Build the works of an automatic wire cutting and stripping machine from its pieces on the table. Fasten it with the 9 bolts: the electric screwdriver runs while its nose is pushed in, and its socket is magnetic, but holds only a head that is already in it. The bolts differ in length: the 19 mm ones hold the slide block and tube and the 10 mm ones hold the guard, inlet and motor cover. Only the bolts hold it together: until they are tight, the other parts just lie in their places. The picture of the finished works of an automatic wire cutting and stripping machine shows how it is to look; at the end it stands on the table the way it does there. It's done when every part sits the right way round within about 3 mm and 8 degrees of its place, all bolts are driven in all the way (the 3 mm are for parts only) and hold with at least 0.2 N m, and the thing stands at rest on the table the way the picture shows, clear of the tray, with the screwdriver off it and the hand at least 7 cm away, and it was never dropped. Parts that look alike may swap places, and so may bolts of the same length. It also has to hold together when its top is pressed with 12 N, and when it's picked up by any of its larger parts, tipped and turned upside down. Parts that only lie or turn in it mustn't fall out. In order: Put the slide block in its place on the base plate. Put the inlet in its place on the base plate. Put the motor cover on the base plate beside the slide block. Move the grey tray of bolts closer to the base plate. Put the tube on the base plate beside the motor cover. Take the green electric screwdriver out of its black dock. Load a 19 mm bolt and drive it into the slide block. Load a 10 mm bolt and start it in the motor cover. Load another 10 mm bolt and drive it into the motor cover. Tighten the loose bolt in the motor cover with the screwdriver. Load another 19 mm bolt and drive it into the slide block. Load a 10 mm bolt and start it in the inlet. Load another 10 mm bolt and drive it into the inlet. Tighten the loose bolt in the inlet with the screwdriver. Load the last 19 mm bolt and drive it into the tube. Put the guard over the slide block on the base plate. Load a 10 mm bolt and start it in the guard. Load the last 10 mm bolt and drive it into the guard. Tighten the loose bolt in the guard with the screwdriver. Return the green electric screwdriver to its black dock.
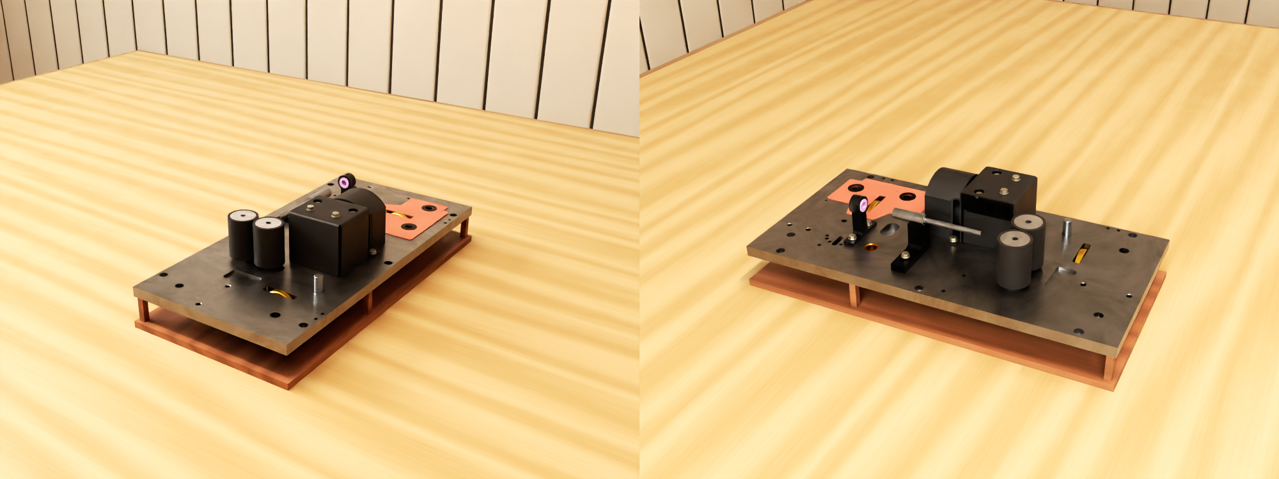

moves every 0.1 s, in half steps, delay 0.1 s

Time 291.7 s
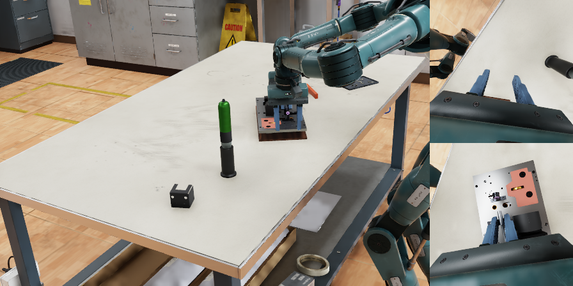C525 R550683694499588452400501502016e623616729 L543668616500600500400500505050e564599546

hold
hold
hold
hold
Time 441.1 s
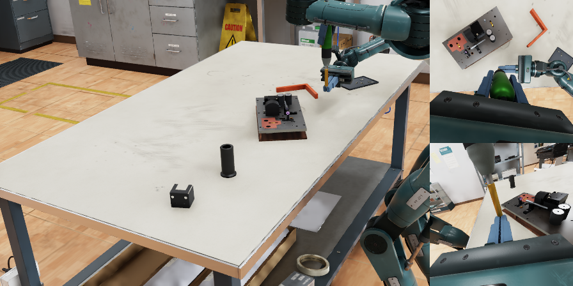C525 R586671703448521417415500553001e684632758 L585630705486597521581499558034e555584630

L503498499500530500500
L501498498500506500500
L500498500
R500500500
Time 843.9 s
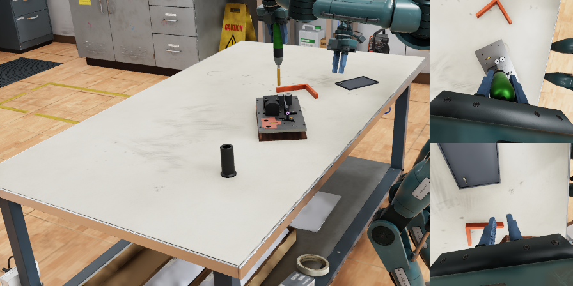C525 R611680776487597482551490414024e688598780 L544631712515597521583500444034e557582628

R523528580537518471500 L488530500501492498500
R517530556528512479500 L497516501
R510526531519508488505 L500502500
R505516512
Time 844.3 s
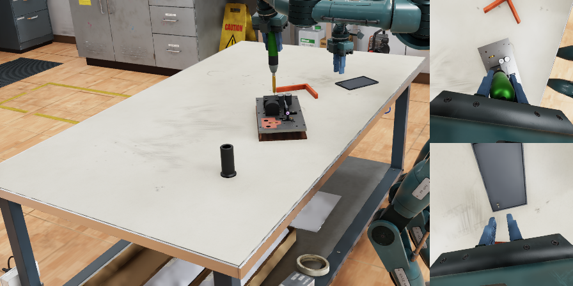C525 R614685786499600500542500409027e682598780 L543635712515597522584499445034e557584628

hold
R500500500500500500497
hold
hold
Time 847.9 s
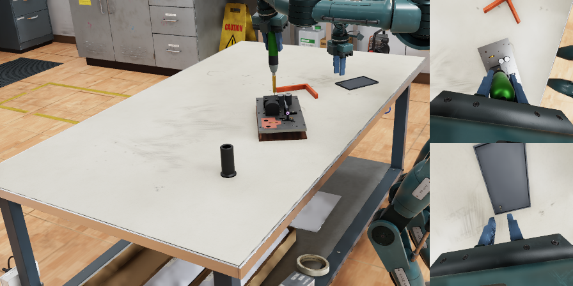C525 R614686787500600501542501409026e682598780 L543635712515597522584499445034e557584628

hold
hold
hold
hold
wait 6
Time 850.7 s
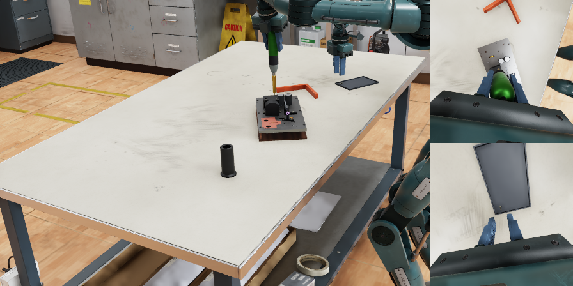C525 R614686787500600501542501409026e682598780 L543635712515597522584499445034e557584628

hold
hold
hold
hold
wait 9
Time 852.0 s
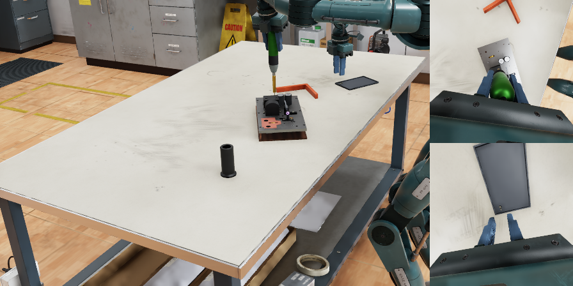C525 R614686787500600501542501409026e682598780 L543635712515597522584499445034e557584628

hold
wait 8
R500502500500500500493
R503512502 L500500500
R510524503500502500485 L500504500
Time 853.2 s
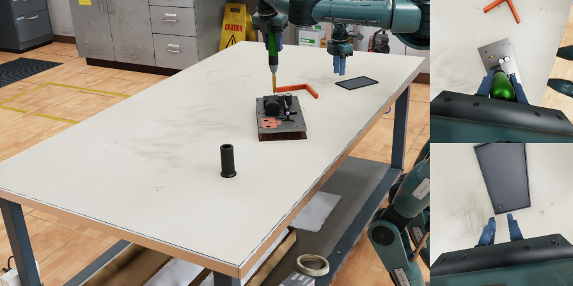C525 R615687787500600500542501409019e682598780 L543635712515597522584500445034e557584628

R512534502500504500500 L500506500
R512536502500504500500 L500504500
R509530501 L500502500
R506520501
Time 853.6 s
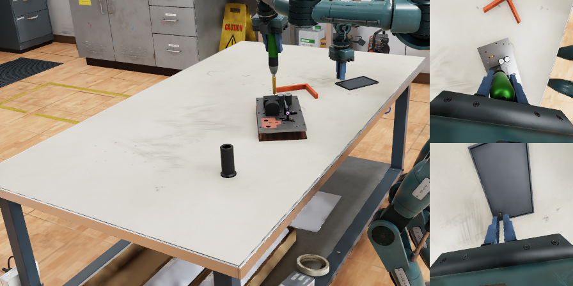C525 R617693787500600500540500408010e682601779 L543636712515597522584499445034e557585628

R502516501
R497514501
R498510499
hold
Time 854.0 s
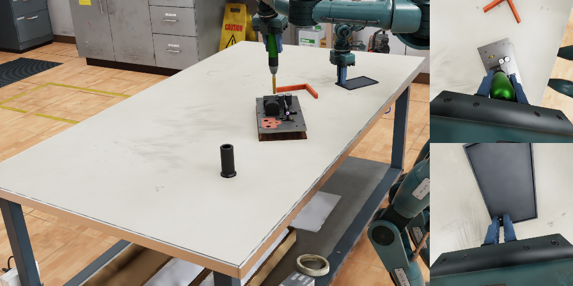C525 R617697787500600500540500408010e681603779 L543636712515597521584499445034e557584628

hold
R500500500500500500490
hold
hold
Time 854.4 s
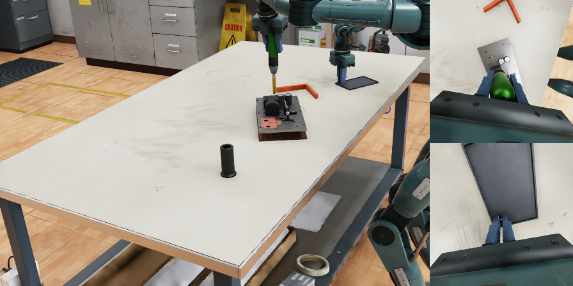C525 R617697787500600500540501408006e681603779 L543636712515597522584500445034e557585628

hold
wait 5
R502492501
R504486500
R510490499
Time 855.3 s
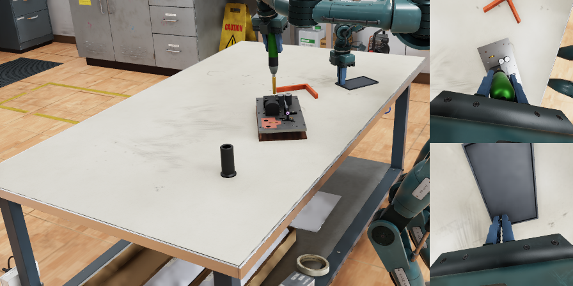C525 R617696787500600501540501408006e682602779 L543636712515597522584499445034e557585628

R514500499
R511508501
R503510502500500500515
R500508500500500500505
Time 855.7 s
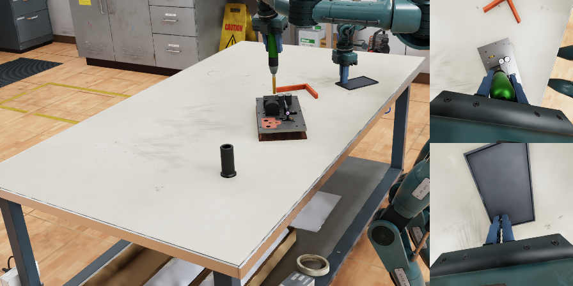C525 R620696787500600500540501408006e684602779 L543636712515597522584500445034e557585628

R500502500
R500490500
R500476500500500500509
R496466500e504478505
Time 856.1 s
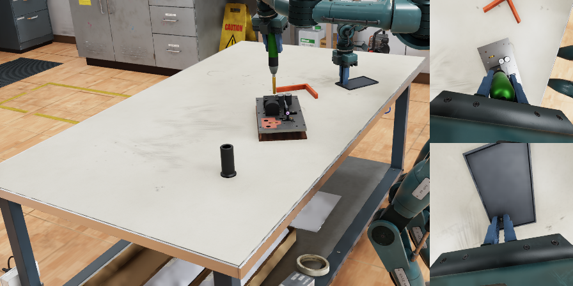C525 R620694787500600500540501408014e684601780 L543636712515597522584500445034e557585628

R492460498500500500512 Le502496501
R491460495
R491466495
R495482497
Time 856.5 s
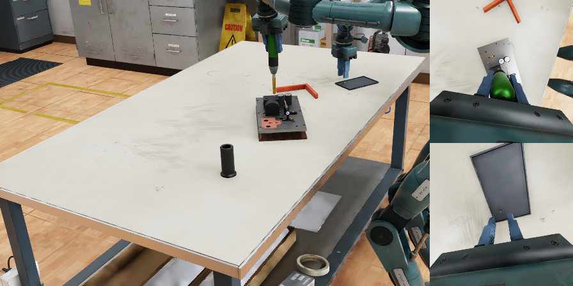C525 R618686787500600501540501408026e685598780 L543636712515597522584500445034e557584628

R498494499
R500500500
hold
hold
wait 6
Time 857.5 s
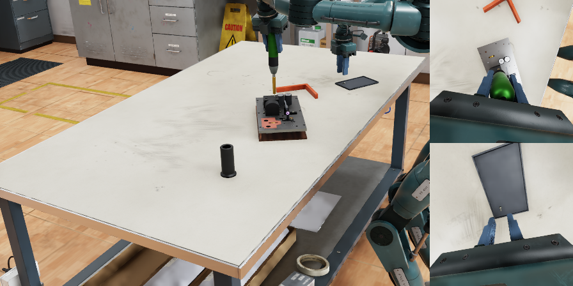C525 R618685786500600500540501408026e685597780 L543636712515597522584500445034e557584628

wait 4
L500498500
L499494502
L497492501
hold
L500498500499500502500
L501502498
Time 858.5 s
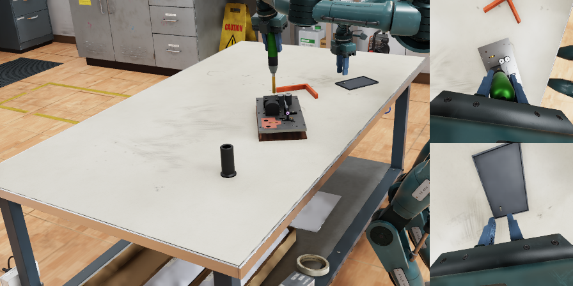C525 R618685786500600500540501408026e685597780 L543635712514597521584500445034e557584628

L501502498
hold
L500500500
hold
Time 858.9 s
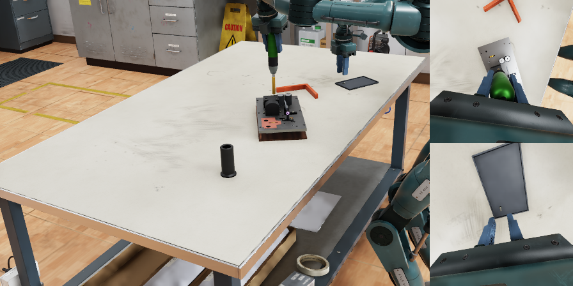C525 R618685786500600500540501408026e685597780 L543636712514597521584500445034e557584628

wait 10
L500498500
L502496501
L502494501
hold
hold
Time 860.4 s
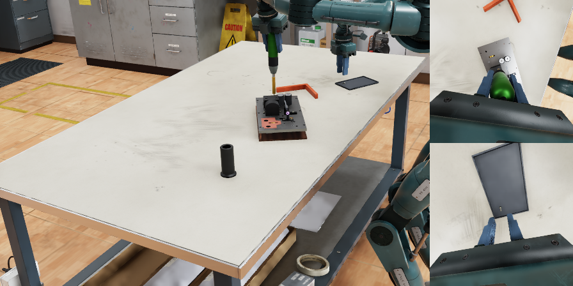C525 R618686786500600500540501408026e685597780 L543636712514597521584500445034e557584628

L501498498
L500500500
L500500500
hold
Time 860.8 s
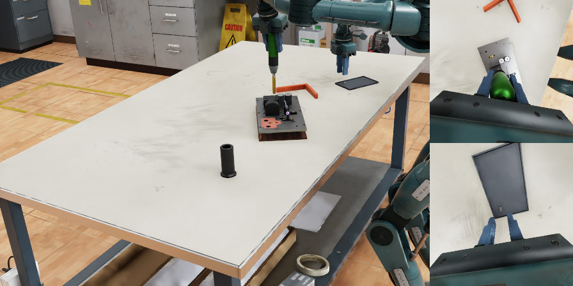C525 R618685787500600500540501408026e685597780 L543636712514597521584500445034e557584628

hold
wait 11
L501494498501500498500
L502492497
hold
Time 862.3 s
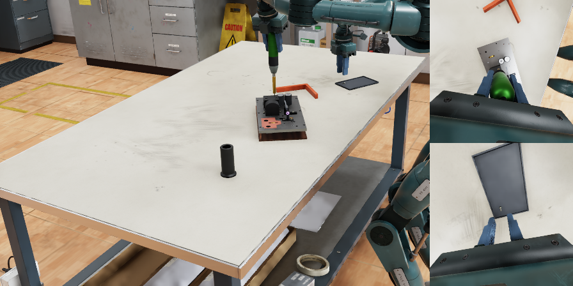C525 R618685786500600500540501408026e685597780 L543635712515597521584499445034e557584628

hold
L500500500
L500504500
hold
L500500500
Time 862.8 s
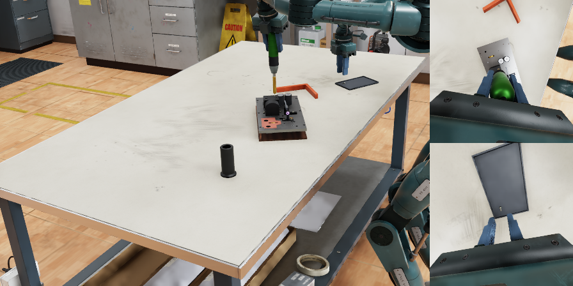C525 R618685786500600500540501408026e685597780 L543636712515597521584499445034e557584628

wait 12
L500498500
L500494500
L500492500
hold
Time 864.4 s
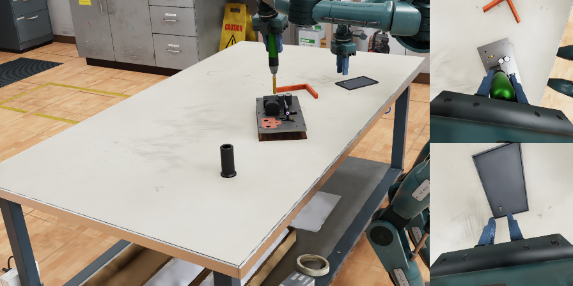C525 R618686786500600500540501408026e685597780 L543635712515597521584499445034e557584628

L497496501
L497502501
L500504500
L501502498
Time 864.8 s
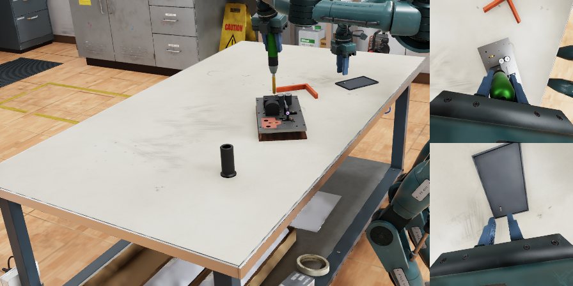C525 R618685786500600500540501408026e685597780 L543636712515597521584499445034e557584628

hold
hold
hold
hold
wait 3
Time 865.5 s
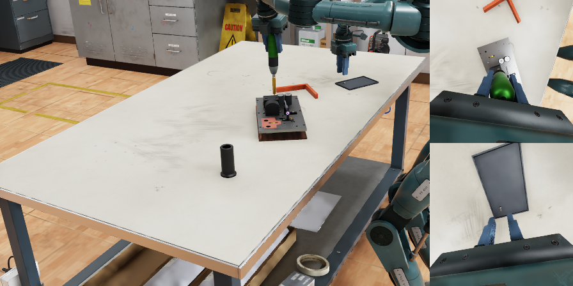C525 R618685786500600500540501408026e685597780 L543636712515596522584499445034e557584628

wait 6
L501496498
L501492498
hold
hold
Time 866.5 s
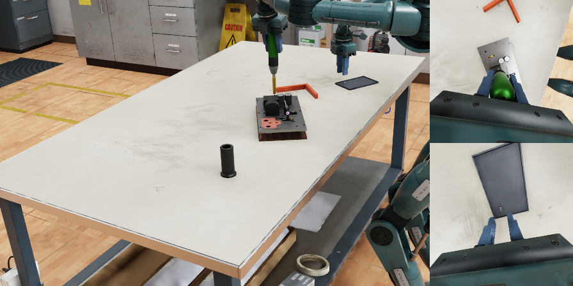C525 R618685786500600500540501408026e685597780 L543635711515597521584499445034e557584628

L502500501
L502502501
L502502501
L500500500
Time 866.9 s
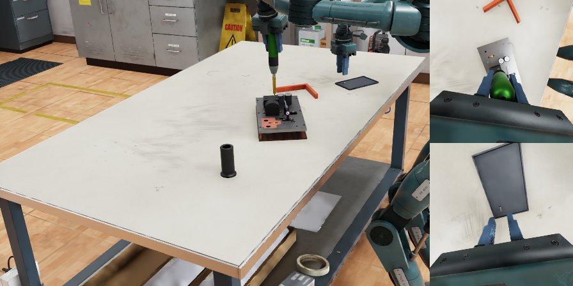C525 R618685786500600500540501408026e685597780 L543636712515597521584499445034e557584628

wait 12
L500498500
L498494499
hold
L497494501
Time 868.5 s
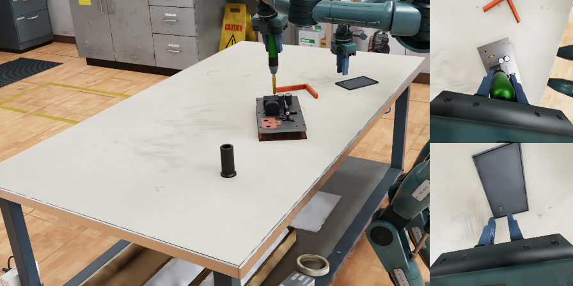C525 R618686786500600500540501408026e685597780 L543636711515597521584499445034e557584628

hold
L502500501
L502502501
hold
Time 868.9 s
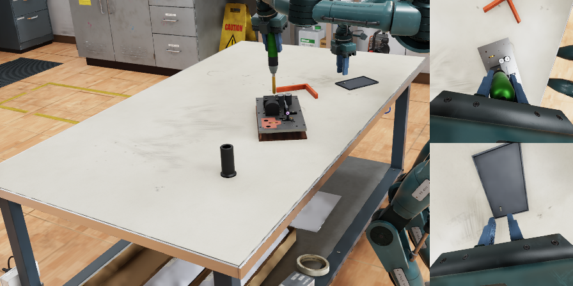C525 R618685786500600500540501408026e685597780 L543636712515597521584499445034e557584628

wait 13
L501496498
L501492498499500502500
hold
hold
